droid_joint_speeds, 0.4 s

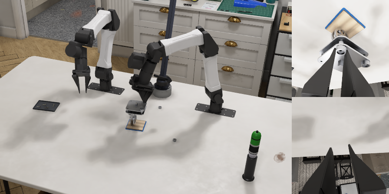R joints -4 -19 119 48 74 -23, 340 -286 147, 53 25 -81, -41 91 1, 27. L joints 53 13 89 58 90 0, 284 2 128, 20 -28 -94, 80 60 0, 16. Camera 1810 527 1150, -80 -27 -53, -33 94 2

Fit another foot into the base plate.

[0.00, 0.00, 0.00, 0.00, 0.00, 0.00, 0.64, 0.00, 0.00, 0.02, -0.01, 0.00, 0.00, 0.59]
